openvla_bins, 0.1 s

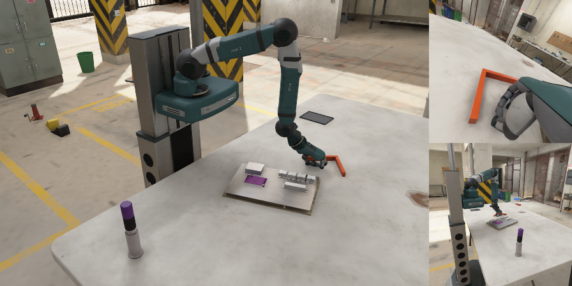R 414 100 1498, 17 72 68, 89 19 -42, 0, tips 18 38 106, 19 55 108, 6 43 74. Base. Camera 815, -4 -88 -48

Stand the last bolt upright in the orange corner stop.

128 128 127 128 128 128 0 128 128 128 128 128 128 128 128 128 128 128 128
